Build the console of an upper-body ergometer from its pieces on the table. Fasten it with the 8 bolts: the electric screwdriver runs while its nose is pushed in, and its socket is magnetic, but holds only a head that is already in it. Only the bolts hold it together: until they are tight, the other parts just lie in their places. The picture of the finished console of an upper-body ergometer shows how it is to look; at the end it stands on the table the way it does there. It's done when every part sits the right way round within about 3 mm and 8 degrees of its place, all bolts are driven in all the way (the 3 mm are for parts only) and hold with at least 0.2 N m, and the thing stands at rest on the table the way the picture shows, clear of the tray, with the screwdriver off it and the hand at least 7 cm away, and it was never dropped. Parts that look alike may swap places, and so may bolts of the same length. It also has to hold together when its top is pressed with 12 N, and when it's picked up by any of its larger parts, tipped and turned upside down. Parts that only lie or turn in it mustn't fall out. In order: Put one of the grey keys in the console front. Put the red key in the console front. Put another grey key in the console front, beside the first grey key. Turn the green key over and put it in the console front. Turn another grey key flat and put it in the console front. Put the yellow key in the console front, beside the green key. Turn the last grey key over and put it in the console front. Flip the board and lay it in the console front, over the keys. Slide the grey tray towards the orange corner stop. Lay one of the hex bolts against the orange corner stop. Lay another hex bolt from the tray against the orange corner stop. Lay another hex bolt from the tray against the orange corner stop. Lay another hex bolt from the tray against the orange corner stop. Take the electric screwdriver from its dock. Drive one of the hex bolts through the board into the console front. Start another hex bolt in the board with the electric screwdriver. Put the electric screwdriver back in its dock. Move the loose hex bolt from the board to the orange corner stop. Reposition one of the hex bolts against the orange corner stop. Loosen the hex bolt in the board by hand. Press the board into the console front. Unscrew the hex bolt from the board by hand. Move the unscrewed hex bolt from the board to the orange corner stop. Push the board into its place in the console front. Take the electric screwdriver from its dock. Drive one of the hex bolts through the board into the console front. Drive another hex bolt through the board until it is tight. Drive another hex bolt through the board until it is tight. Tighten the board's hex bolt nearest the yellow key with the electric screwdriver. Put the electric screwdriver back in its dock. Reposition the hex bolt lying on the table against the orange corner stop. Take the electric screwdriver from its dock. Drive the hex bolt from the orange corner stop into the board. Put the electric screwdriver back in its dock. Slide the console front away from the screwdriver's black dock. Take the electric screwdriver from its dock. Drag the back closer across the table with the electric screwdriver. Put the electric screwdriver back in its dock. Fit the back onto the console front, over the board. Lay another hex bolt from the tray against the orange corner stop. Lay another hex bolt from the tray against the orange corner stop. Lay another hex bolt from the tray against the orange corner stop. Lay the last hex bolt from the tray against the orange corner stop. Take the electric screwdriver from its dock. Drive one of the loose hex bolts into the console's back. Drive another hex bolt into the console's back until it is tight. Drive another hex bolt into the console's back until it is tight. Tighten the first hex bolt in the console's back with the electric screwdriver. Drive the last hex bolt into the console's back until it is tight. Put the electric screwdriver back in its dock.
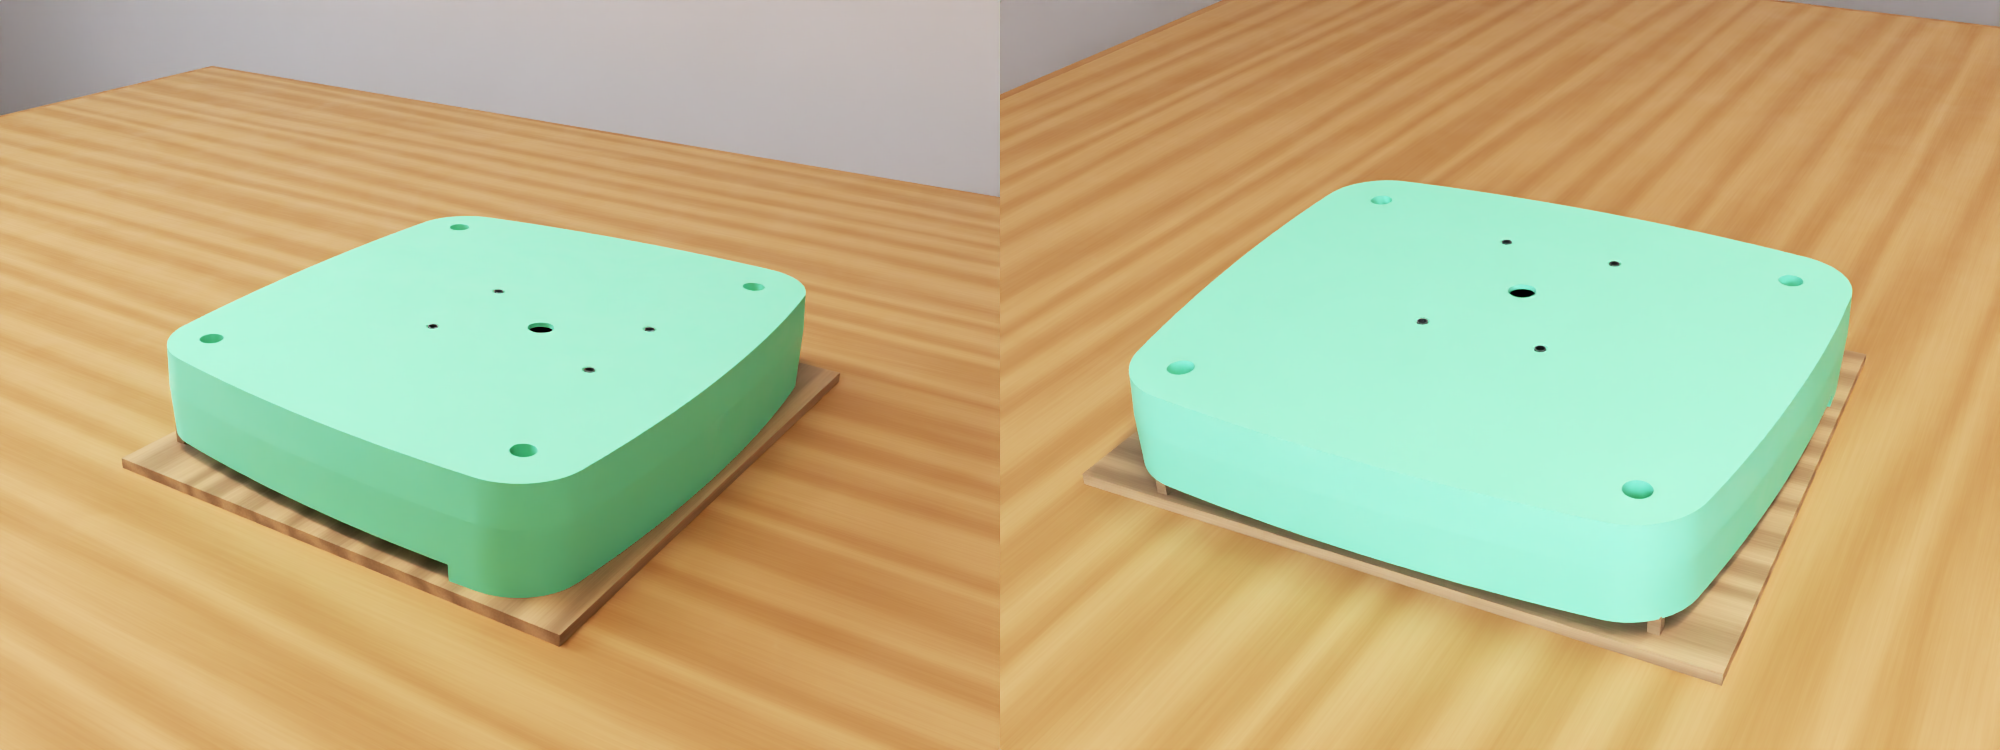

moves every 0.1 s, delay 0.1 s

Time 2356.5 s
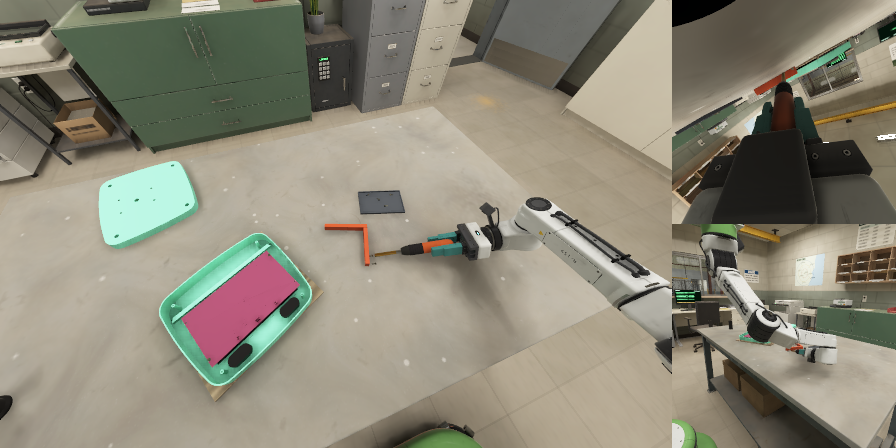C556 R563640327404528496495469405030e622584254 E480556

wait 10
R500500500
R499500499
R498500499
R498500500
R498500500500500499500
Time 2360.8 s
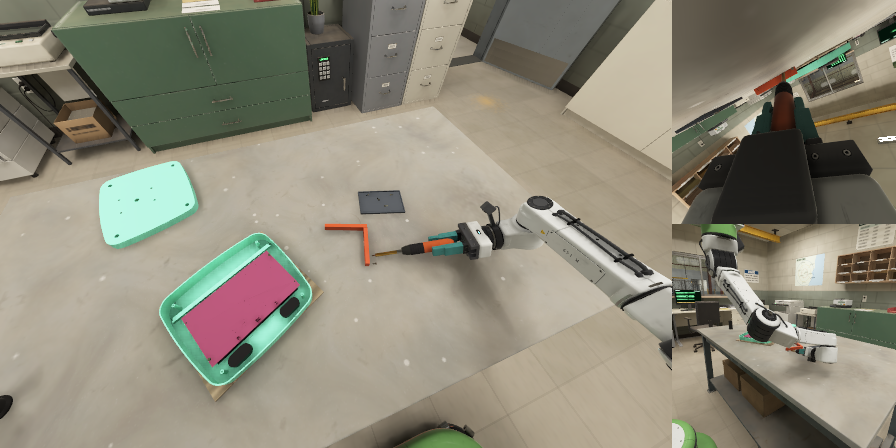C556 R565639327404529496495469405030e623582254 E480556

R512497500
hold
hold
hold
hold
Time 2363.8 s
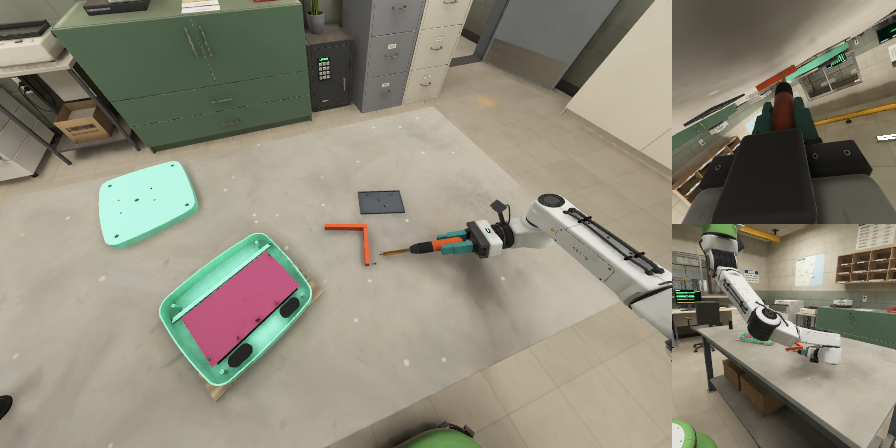C556 R569639328404528496495469405030e624582254 E480556

hold
hold
hold
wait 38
R500495500
R500485499
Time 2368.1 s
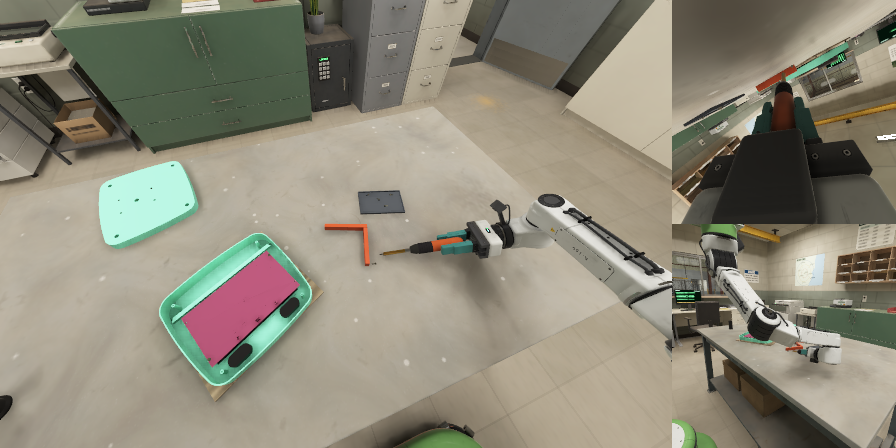C556 R569639328404528496495469405030e624582254 E480556

R496474498502499500500
R484469494508496497500e515486487
R471468490513494495500
R464469488516492494500
R461470487517492493500
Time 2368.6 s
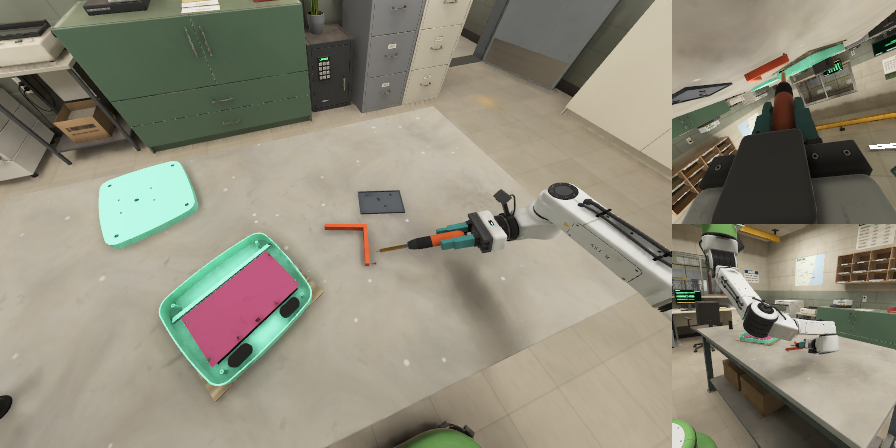C556 R563627325406534495498479402030e629577249 E480556

R460472487517491493500
R460472488517491493500
R459473490517491493500e506484509
R459475490517491493500
R459477489517490493500
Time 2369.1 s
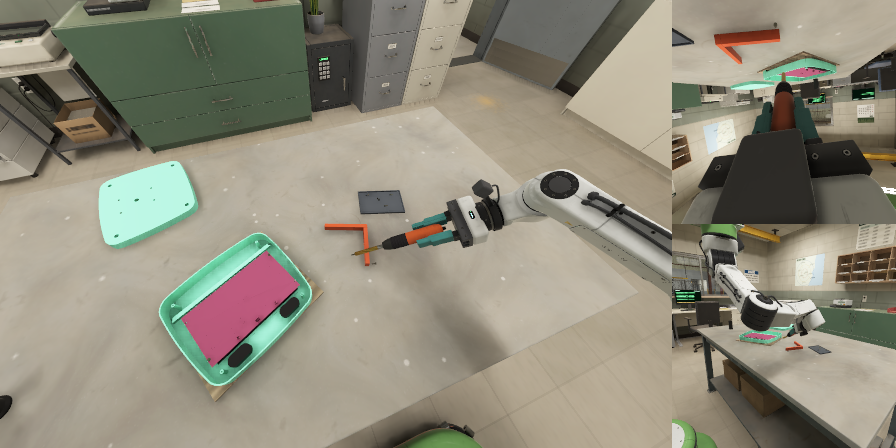C556 R540611318414550493515512402030e634568250 E480556

R457480489518488493500
R455482489518487493500
R454486490517487492500
R454490490517486492500
R453494490517485492500e477491546
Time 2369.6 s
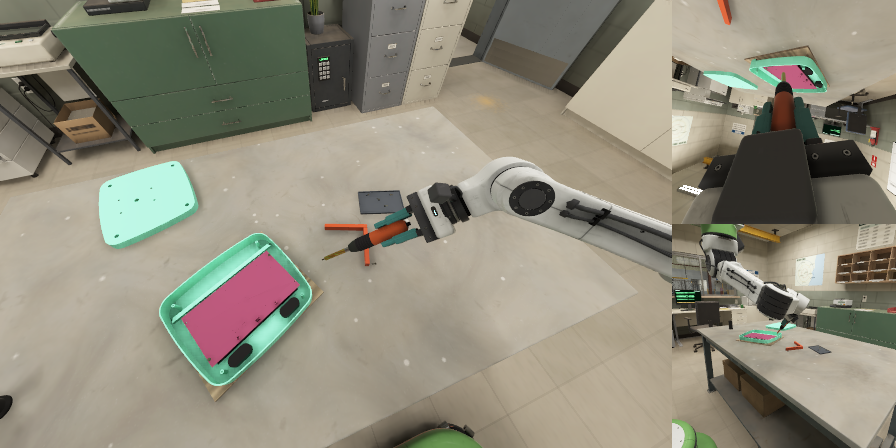C556 R519603313423563493536536414030e631562263 E480556

R452496490516484492500
R452497489516484492500
R453497489516483491500
R453496487515482491500
R453495487514482491500e448483548
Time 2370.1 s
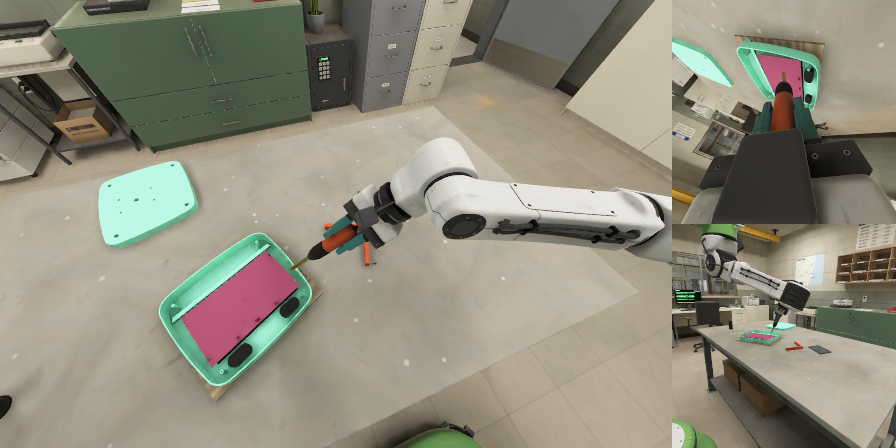C556 R495601308436577494565549442030e615559288 E480556

R454494486513482492500
R454493485512481492500
R454493483512480491500e435474535
R455493482511480491500
R456494482510480491500
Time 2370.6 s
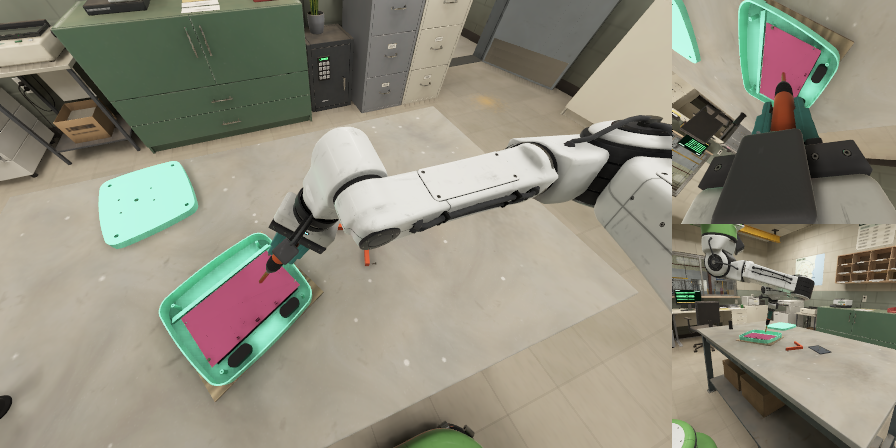C556 R468598299454589494588545484030e577545313 E480556

R456494483509479491500e429472516
R455493483509479491500
R455496483508479491500
R455498484507478491500e431479495
R455499485507477491500
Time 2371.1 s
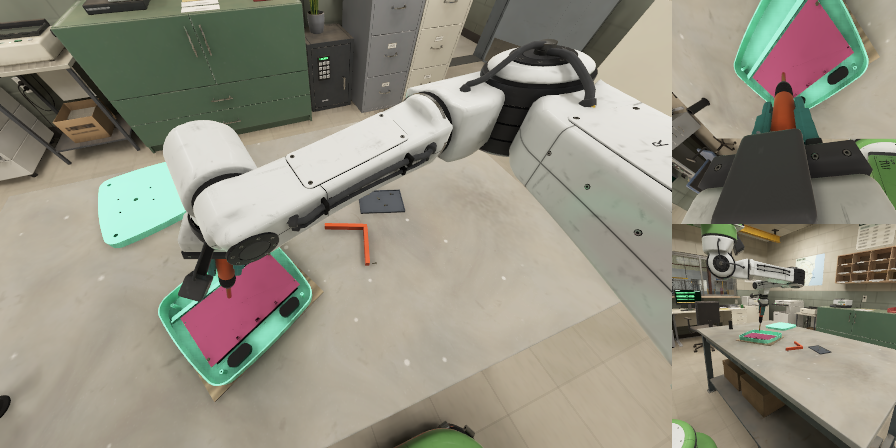C556 R447596290470595495593530521030e547534317 E480556

R456499486506478492500
R455502487505478491500
R454501488504478491500
R455502487504478491500e437494468
R460502489504480492500
